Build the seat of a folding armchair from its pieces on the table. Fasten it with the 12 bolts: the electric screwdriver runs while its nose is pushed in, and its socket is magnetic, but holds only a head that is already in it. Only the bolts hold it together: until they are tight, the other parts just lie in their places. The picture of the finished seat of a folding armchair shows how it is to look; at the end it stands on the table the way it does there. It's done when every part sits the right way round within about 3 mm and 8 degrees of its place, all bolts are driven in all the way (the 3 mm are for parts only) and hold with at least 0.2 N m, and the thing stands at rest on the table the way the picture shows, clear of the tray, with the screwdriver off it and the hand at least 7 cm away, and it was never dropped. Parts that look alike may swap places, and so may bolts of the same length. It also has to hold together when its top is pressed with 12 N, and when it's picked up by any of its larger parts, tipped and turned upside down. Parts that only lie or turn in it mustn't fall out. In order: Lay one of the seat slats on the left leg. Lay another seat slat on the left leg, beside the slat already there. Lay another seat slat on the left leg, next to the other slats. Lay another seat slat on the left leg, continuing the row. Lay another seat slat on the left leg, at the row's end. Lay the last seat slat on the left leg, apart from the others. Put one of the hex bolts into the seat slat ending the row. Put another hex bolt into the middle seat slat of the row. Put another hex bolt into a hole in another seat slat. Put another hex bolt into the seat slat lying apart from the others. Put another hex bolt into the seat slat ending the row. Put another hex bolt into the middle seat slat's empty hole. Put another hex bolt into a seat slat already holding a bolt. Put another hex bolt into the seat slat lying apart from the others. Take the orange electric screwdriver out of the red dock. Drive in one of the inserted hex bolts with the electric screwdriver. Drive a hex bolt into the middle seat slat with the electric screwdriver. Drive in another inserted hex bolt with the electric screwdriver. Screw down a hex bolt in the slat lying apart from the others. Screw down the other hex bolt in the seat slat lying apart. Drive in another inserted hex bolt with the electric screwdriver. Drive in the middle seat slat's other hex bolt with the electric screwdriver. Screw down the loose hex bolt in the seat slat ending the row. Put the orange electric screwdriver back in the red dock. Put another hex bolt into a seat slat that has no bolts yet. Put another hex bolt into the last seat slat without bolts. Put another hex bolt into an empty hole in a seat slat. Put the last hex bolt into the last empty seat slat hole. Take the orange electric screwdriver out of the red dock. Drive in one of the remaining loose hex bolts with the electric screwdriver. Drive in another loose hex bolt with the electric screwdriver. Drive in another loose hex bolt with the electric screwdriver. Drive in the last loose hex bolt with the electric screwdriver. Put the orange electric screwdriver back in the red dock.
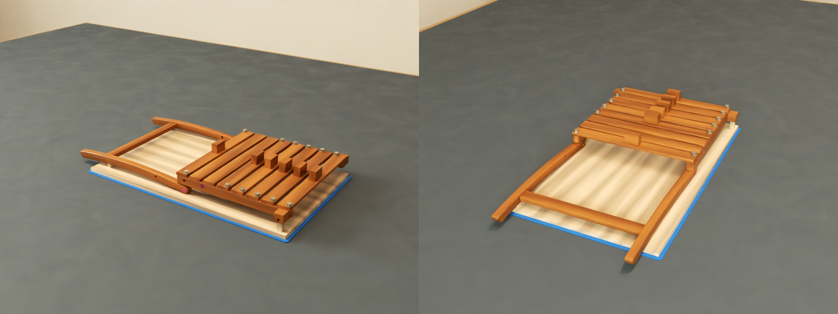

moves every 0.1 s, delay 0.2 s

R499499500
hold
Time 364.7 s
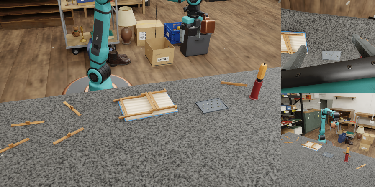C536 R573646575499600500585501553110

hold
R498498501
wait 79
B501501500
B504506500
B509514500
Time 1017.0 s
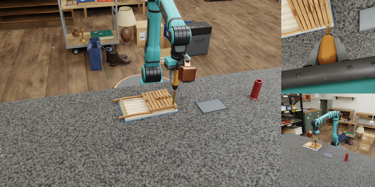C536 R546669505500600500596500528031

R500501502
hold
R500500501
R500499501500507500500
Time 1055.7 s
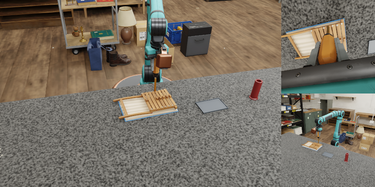C536 R525672537500600500596500528031

R500502501
hold
hold
hold
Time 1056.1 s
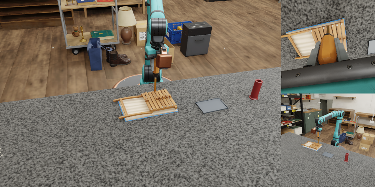C536 R525672537500600500596500528031

R500502502
hold
hold
R500502501
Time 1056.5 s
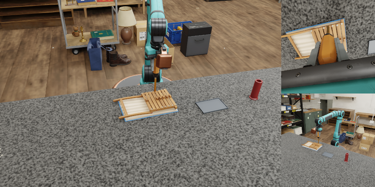C536 R525672537500600500596500528031

hold
hold
hold
hold
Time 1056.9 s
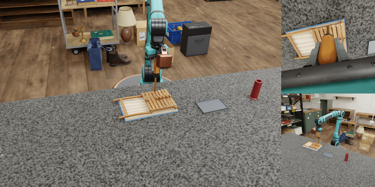C536 R525672537500600500596500528031

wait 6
R499500502
R499489501
R499477501
R499477501
hold
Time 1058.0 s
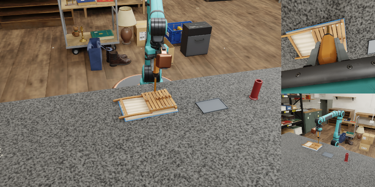C536 R525670537500600500596500528031

hold
hold
hold
hold
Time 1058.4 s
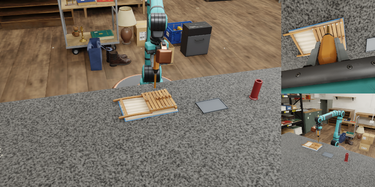C536 R524666537500600500596500528031

hold
hold
hold
hold
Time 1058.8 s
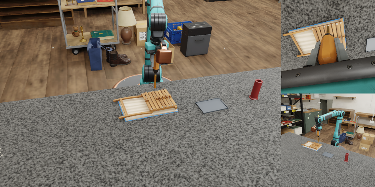C536 R524666537500600500596500528031

R504498501
R514498500
R523500499
R526504499
R522506500
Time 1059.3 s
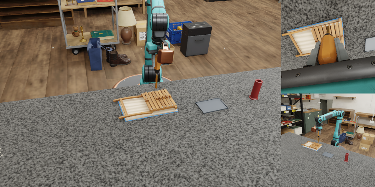C536 R529666537500600500596500528031

R513504501
hold
R501499501
hold
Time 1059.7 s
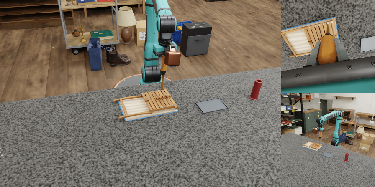C536 R535668537500600500596500528031

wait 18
R499498503
R498499508
R498500512
R498500510
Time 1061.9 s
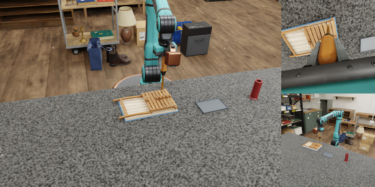C536 R534669537500600500596500528031

R499500506
R499501502
R500501501
R500501501
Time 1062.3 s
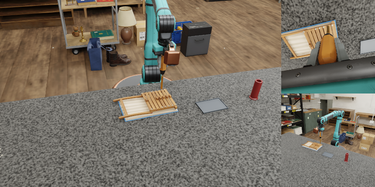C536 R534669540500600500596500528031

hold
hold
R500499501
hold
